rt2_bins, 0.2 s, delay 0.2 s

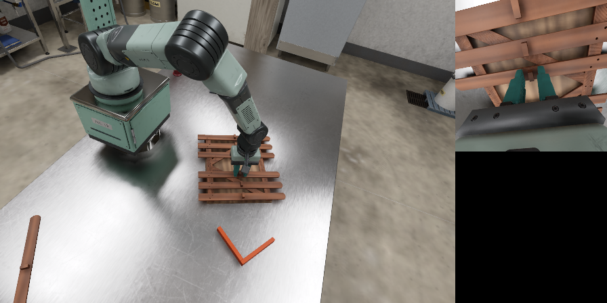R 454 -2 33, 0 0 -100, -89 -45 0, 26. Camera 527 -560 773, -16 64 -75, 92 37 12

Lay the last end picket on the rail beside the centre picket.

0 127 125 137 128 128 131 185
